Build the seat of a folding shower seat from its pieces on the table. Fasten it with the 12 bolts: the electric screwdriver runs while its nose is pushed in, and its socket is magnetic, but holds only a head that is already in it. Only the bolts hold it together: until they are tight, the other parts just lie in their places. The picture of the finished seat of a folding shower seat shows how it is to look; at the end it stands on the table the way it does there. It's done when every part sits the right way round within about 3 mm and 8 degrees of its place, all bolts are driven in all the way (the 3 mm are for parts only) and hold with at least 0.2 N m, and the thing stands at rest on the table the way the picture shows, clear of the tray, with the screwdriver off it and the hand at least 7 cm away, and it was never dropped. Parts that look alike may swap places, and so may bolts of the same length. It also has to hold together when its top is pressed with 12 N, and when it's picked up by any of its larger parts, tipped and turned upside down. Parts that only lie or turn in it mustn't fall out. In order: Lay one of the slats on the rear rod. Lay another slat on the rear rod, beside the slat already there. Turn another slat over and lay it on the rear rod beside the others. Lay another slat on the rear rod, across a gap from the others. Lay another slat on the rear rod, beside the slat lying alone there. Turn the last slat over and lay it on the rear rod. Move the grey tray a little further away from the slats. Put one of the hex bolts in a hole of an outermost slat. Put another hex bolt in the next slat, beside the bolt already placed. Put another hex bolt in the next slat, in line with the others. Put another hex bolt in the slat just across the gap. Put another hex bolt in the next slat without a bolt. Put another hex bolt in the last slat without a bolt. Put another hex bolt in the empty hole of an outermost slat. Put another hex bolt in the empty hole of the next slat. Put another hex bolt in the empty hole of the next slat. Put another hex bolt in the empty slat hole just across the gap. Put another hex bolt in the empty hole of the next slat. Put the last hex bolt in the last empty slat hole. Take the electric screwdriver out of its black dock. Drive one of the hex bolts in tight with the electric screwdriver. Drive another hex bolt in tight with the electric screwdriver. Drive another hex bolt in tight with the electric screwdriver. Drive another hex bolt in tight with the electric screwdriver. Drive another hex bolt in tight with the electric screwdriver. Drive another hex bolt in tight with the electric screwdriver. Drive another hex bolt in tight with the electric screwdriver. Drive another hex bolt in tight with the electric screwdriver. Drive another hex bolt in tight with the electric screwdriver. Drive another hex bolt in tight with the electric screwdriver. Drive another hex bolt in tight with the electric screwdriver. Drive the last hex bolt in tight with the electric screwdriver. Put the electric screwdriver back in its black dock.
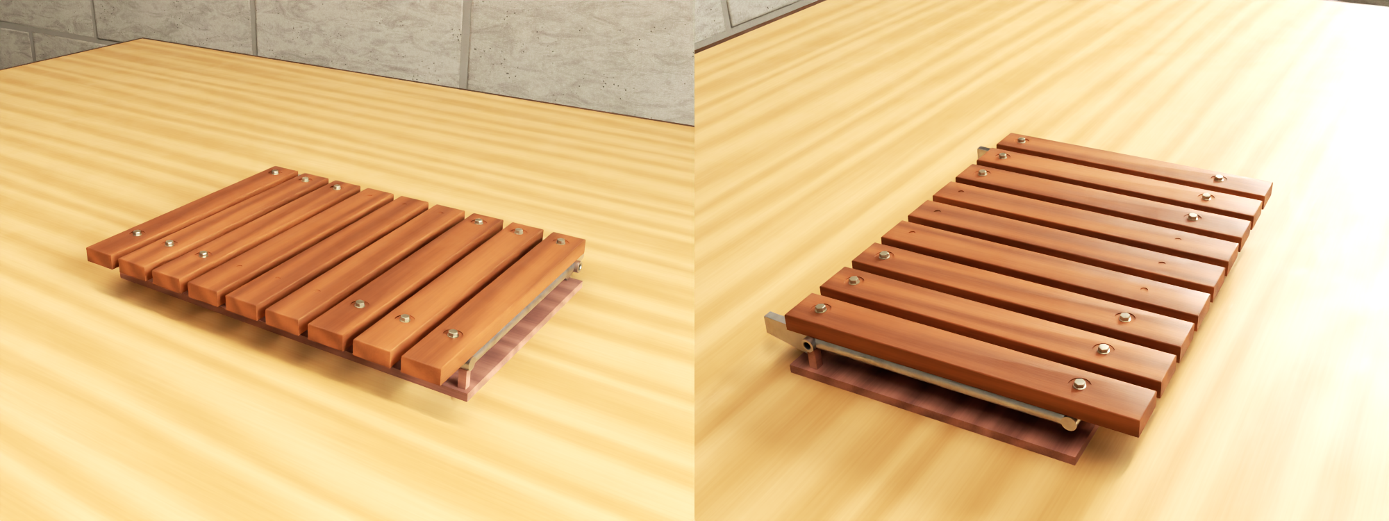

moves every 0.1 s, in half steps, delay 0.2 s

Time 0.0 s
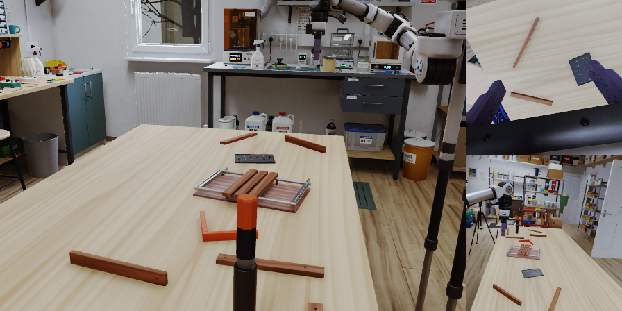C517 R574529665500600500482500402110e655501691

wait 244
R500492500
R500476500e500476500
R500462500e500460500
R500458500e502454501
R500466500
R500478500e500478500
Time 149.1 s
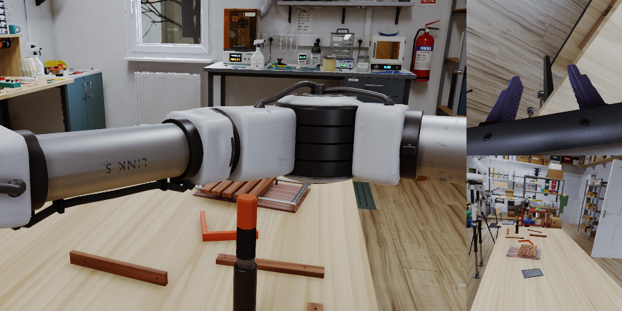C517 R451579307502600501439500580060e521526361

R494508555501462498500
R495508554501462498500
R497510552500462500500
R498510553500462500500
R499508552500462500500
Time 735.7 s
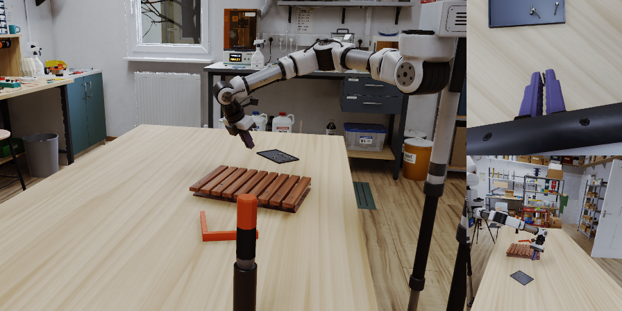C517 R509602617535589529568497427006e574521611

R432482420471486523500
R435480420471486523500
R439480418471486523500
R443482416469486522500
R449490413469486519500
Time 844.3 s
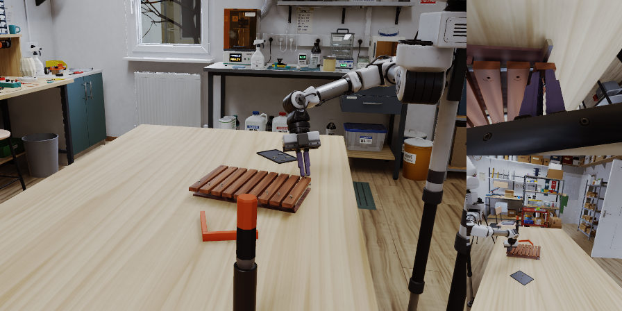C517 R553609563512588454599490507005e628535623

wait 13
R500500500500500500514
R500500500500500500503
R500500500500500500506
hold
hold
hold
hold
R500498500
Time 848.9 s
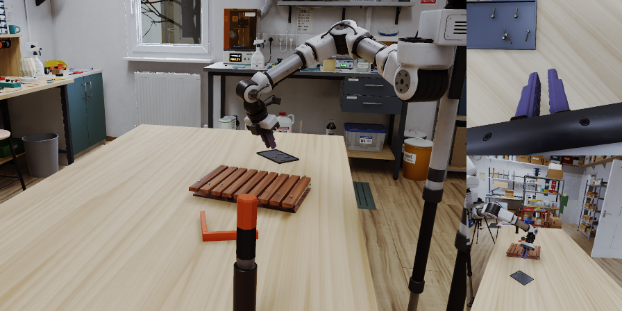C517 R532602619545582535565497424011e584509613

R531532560519522477500
R532536561519520477500
R532534558517520477500
R531530552515518479500
R525522541513514482500
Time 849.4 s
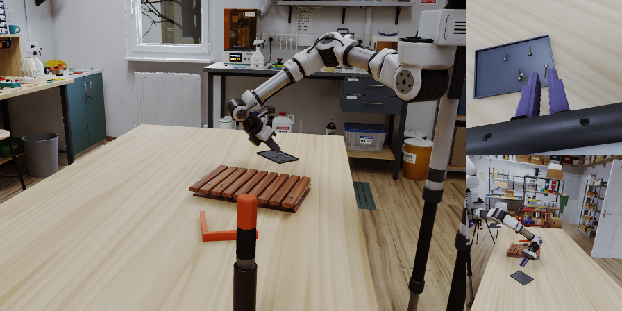C517 R540611635568564536548498412011e575520611

R517514527509510487500
R509508514505506494500
hold
R502500501
R500500500
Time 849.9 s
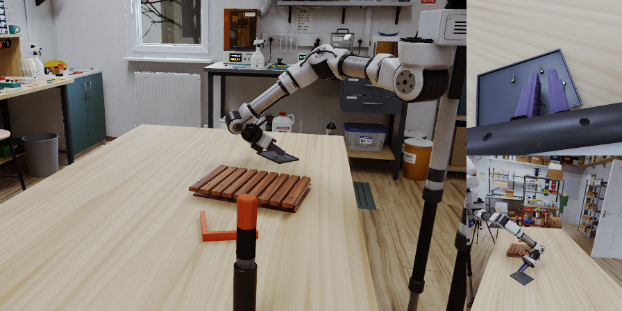C517 R544614640575556534542500409011e572527610

hold
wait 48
R503502502
R508506506
R516512512
R521514515
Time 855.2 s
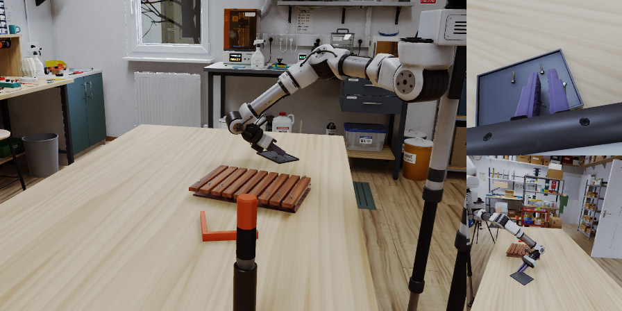C517 R544614641575556535542500409011e572527610

R519512514
R515508511
R510506507
R505504504
R502504501
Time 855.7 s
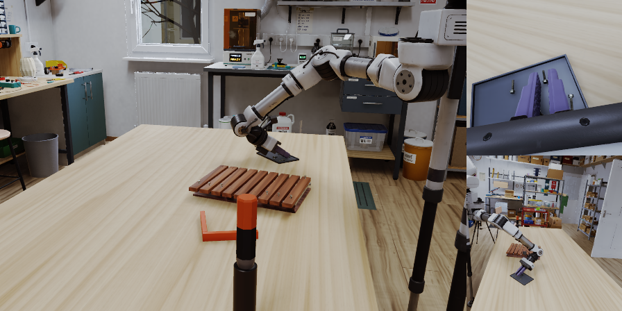C517 R549617644575556535542500409011e575528612

R502504501500500500488
hold
hold
hold
hold
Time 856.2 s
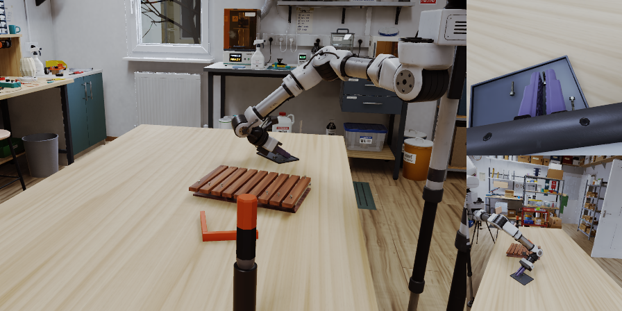C517 R549617644575556535542500409006e575528612

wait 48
R500496500
R500488500
R496474495498498503500
R489462485495496506500
R471454472492494514500
R451450455487490521500
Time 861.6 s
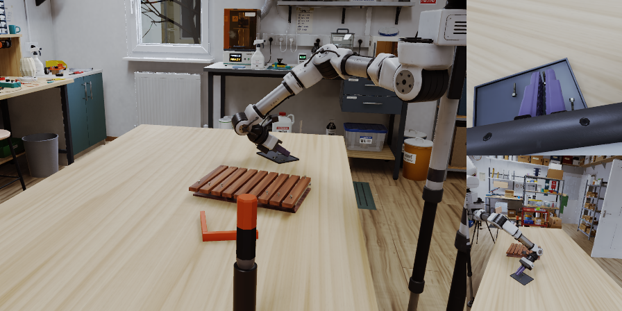C517 R548612643573559535543500410006e577523613

R443450443486488527500
R439452438483486530500
R436452436480486530500
R434450434479486529500
R436448436477486528500
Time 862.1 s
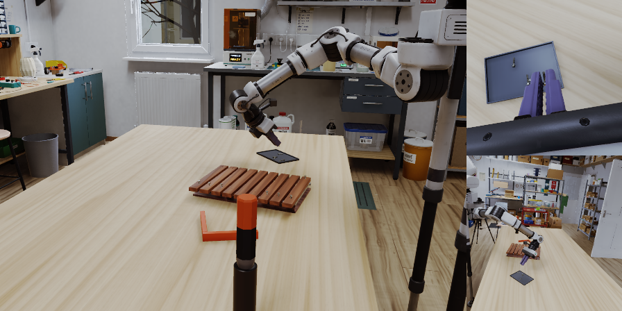C517 R533599628552579533554499416006e581509612

R438450435477484528500
R447454434477484528500
R454460431476484527500
R475476432474486526500e543500516
R501494431474486526500
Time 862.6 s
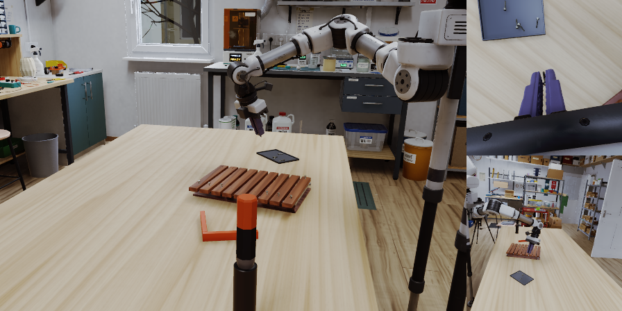C517 R518587612528593522565499424006e587502612

R528510431474486526500
R548522431472484524500
R558530431471484523500
R561534433469484522500
R560534432469484522500
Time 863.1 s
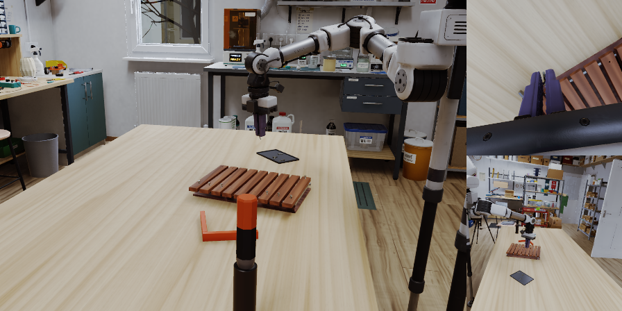C517 R523588593503600501576498434006e607506619

R560532428470484520500
R559536429470484518500
R556540434468484516500e586580504
R547538445472488514500
R541534458479490512500
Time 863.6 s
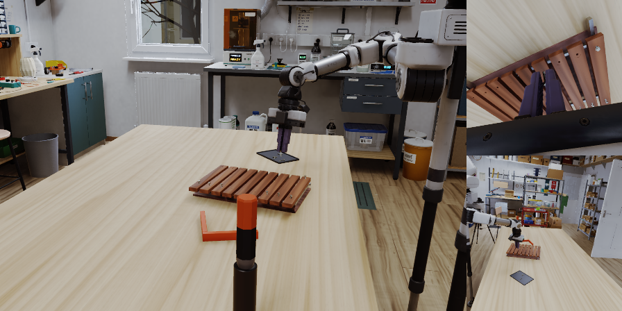C517 R539597574486595473585497447006e631522622

R527528473485492507500
R513522485
R504516495497500500500
R501512498
R500506500
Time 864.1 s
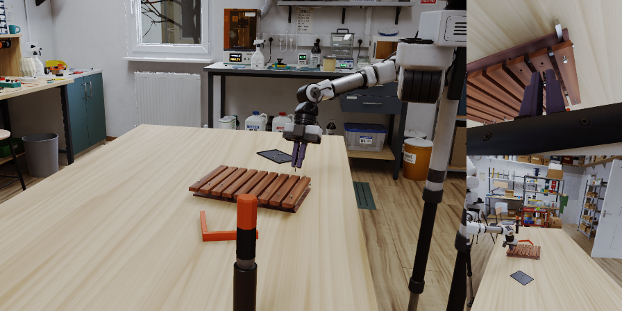C517 R546605566481589458588497453006e640532621

hold
hold
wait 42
R500502500
R499504502
R499504502
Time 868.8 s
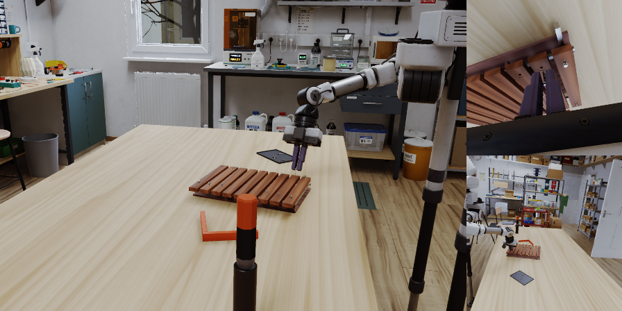C517 R546606566481589458588497453006e640532621

R499506502
R500506500
R500506500
R500506500
R500506500
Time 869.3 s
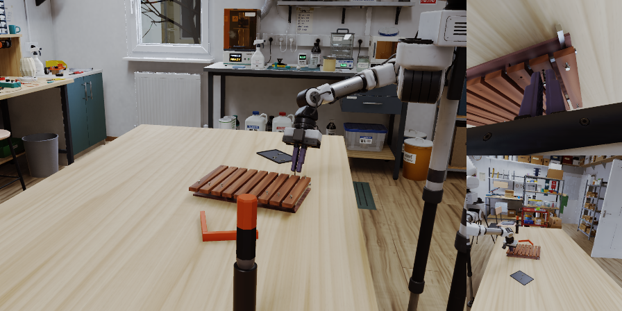C517 R546607566481589458588497453006e640533621

hold
R500502500
hold
hold
R500500503
hold
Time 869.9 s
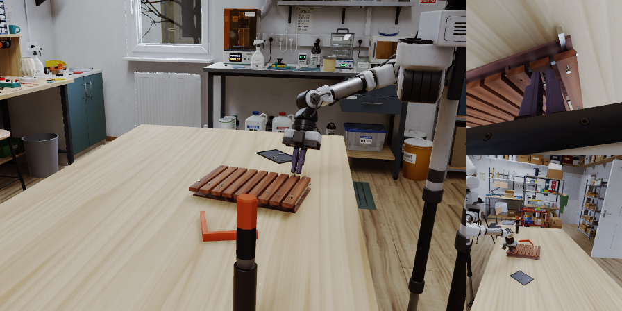C517 R546608566481589458588497453006e639534621

R499500502
R497500500
R498500499
R500500497
R502500497
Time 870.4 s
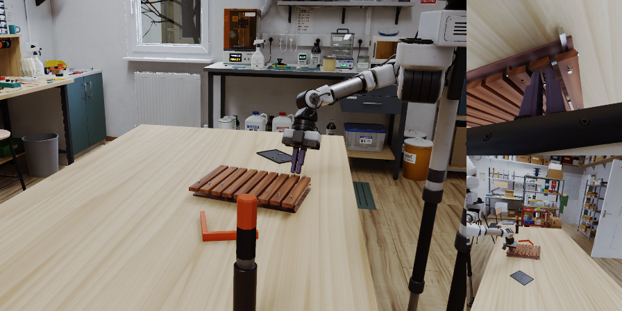C517 R546608566481589458588497453006e639534621

hold
hold
R499502502
hold
R499504502
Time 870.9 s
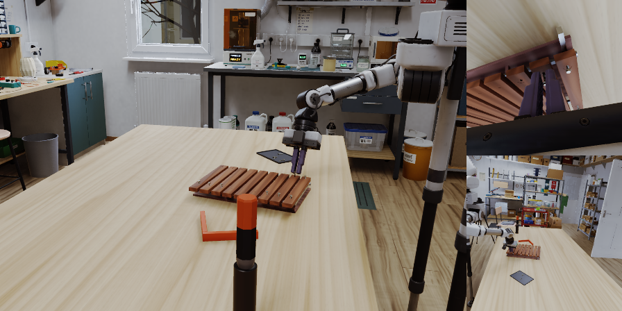C517 R546608566481589458588497453006e639534621

R499506502
hold
R498502499
hold
hold
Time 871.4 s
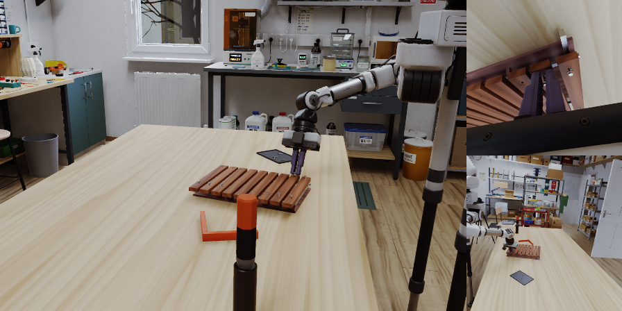C517 R546609566481589458588497453006e639534621

hold
hold
hold
hold
hold
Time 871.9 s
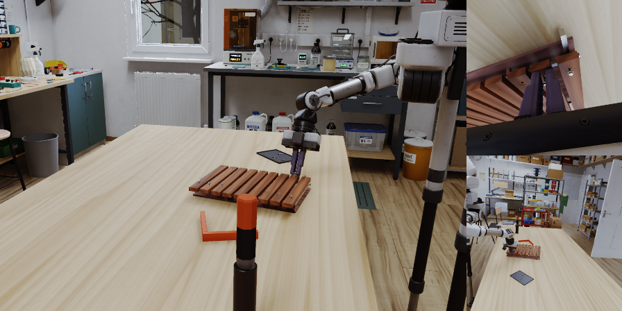C517 R546609566481589458588497453006e639534621

hold
hold
hold
hold
hold
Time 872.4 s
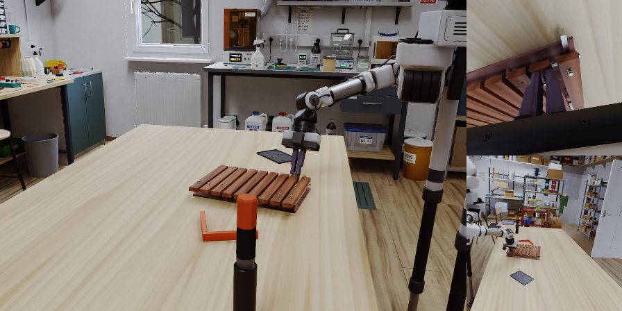C517 R546609566481589458588497453006e639534621

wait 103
R500500500500500500515
R500500500500500500503
R500500500500500500506
hold
hold
hold
hold
R499496502
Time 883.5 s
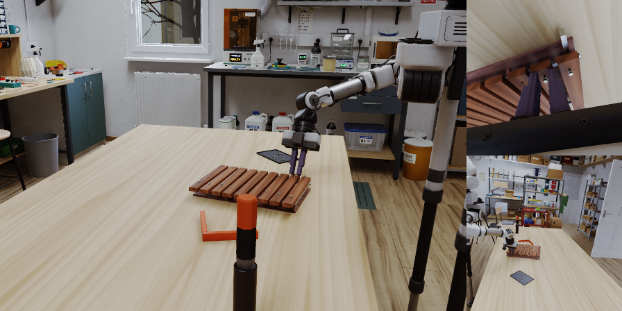C517 R546609566481589458588497453012e639534621

R500490503
R502480507503500500500
R506470512507502498500
R510464527512506494500
R511462545517510490500e504448495
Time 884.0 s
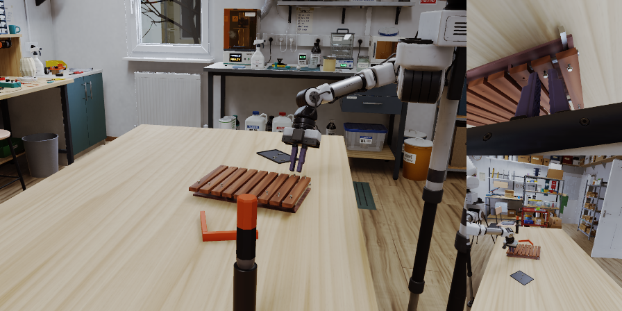C517 R546604568482590461588497452012e640530621

R515464558523514485500
R520466564527516483500
R522466568529516481500
R524468569528516478500
R522470571528514478500
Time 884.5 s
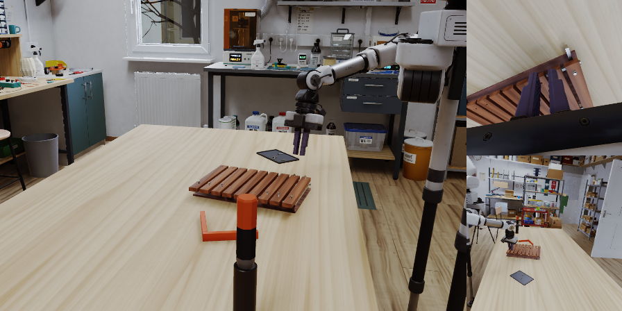C517 R552594585492599485580497440012e639513619

R522472571528514478500e484458491
R523470574527516477500e487484498
R521468577527516477500e484494501
R512480575525516476500e471506509
R504496570523516475500
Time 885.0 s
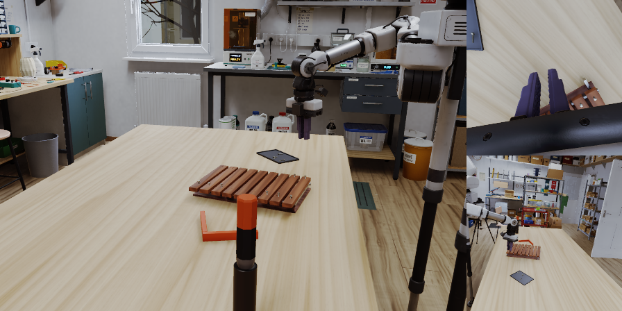C517 R557587603510599508571498430012e636503617

R490518567524516473500
R476536567524516473500e406512510
R469546566523516472500
R467550565523514472500
R464552566521514471500e388534495
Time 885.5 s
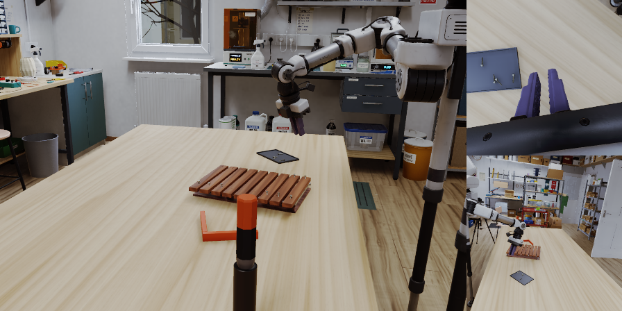C517 R553593623539588525557498418012e615506619

R463554567521514471500
R461554570518514471500
R462554572518514471500
R465550568518514471500
R465546561514512473500
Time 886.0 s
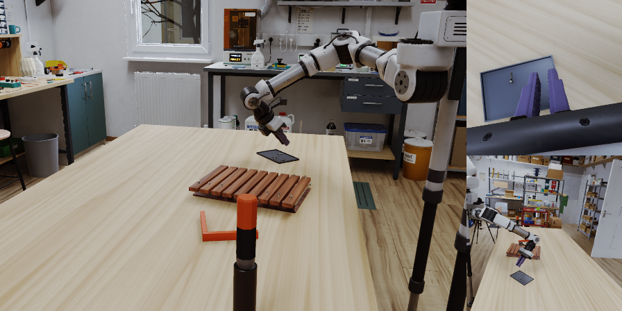C517 R543607642565569532545499411012e586520616

R471536546511508478500
R483524530508506486500e452560470
R491514516505502494500
R498508506
hold
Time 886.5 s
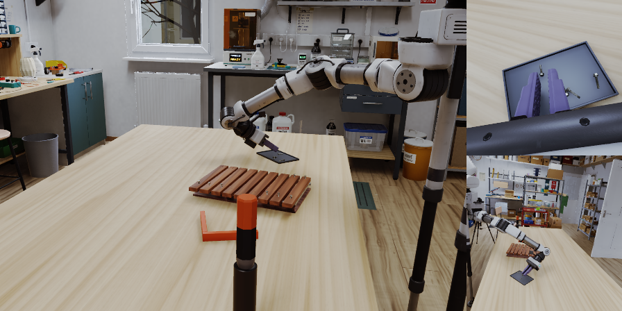C517 R538613651577556531538499408012e569537608

hold
hold
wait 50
R502502501
R508506503
R512510507
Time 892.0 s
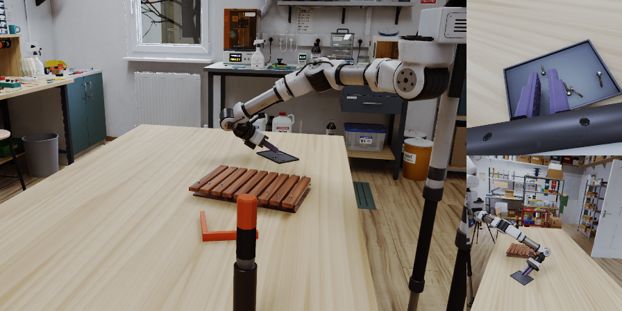C517 R538614651576556532539500408012e569537608

R517512510
R519512511500498500500
R517510510
R512508507
hold
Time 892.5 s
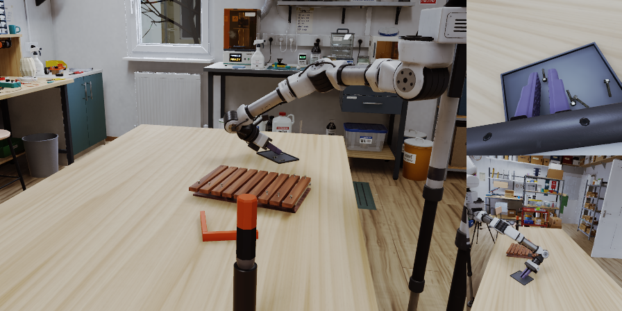C517 R542617653576556533540500408012e572538610

R503502502
R502502501
R502502501500500500488
hold
hold
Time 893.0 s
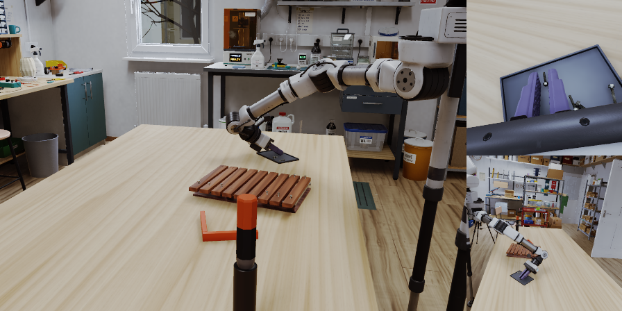C517 R543617654576556533540500408012e572538610

hold
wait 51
R500494500
R501484498
R501472496496500505500
R500464490495498511500
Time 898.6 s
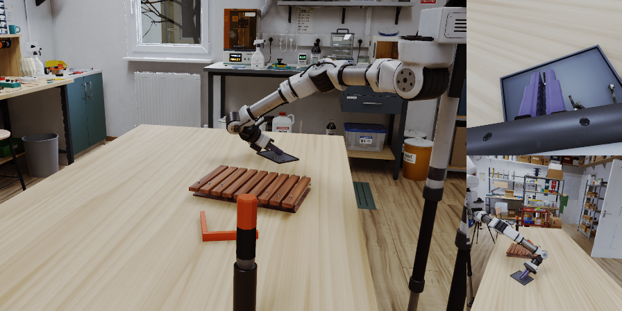C517 R543617654576556533540500408006e573537611

R497462480491498519500
R497464470488496526500
R498466462485496531500
R499466457482496534500
R499468454481496536500
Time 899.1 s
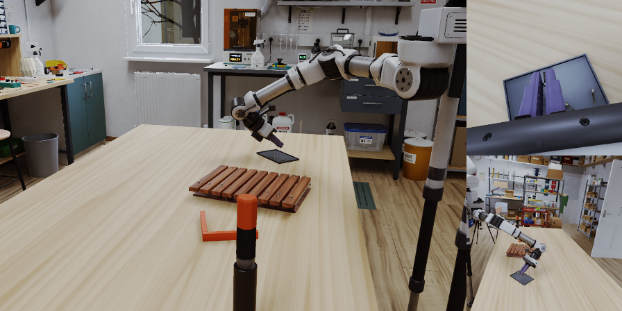C517 R543606648562572529543500410006e586523617

R498470452481494536500
R497470453481494533500
R497470456481494533500
R496472455480494535500
R497474450480494535500
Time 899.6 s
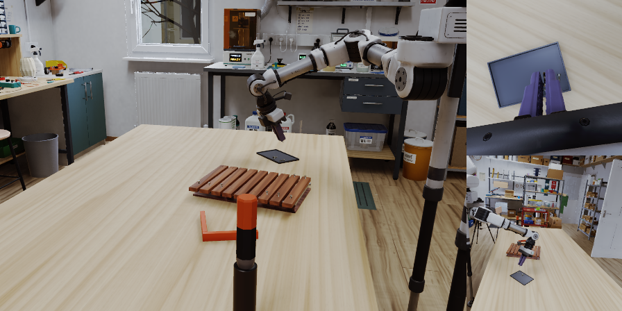C517 R542599636537591520547500412006e607513621

R496480440479492532500
R495492429480490530500e568520502
R494506414480488527500
R495516402480488527500
R494518396478486526500
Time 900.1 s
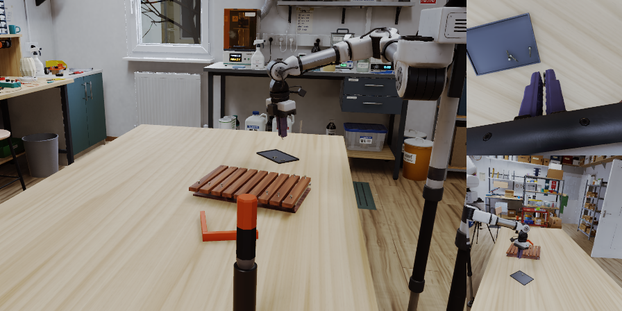C517 R541594617505600503555500417006e626515622

R492518395478484526500
R494520394478484526500
R495520392477486525500
R496518393475486524500e530564497
R496516400476486522500
